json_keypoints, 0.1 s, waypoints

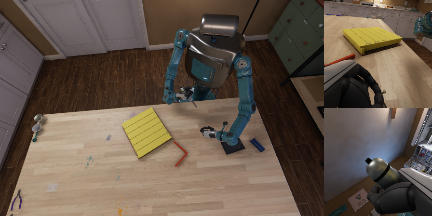R 385 59 284, -87 31 37, 46 76 45, 0, tips 35 64 103, 20 38 68, 6 37 67. L 500 269 72, -50 -50 -71, -79 60 13, 0, tips 18 -41 106, 19 -53 107, 6 -45 63. Base. Camera 955 301 1157, -32 -32 -89, -62 78 -6
{"right": {"points": [490.3, 21.5, 239.9, 380.8, 51.5, 279.9, 390.1, 66.7, 288.9], "thumb": [35.1, 63.8, 102.7], "index": [19.7, 37.5, 68.1], "middle": [5.6, 36.9, 67.3]}, "left": {"points": [560.0, 328.7, 157.3, 492.1, 275.0, 73.5, 507.8, 262.9, 70.9], "thumb": [18.0, -40.9, 105.7], "index": [19.4, -53.4, 107.4], "middle": [6.5, -45.3, 62.9]}, "base": [0.0, 0.0, 0.000]}

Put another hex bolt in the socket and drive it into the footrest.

{"right": {"points": [489.4, 23.7, 237.7, 379.9, 55.0, 276.9, 389.3, 70.2, 285.9], "thumb": [34.7, 64.7, 102.0], "index": [21.7, 45.4, 57.2], "middle": [5.9, 45.9, 57.3]}, "left": {"points": [549.4, 312.0, 138.5, 468.1, 244.3, 80.9, 483.5, 232.1, 77.0], "thumb": [19.0, -44.5, 104.3], "index": [20.0, -49.5, 105.0], "middle": [6.5, -44.7, 63.8]}, "base": [0.3, -0.3, 0.000]}
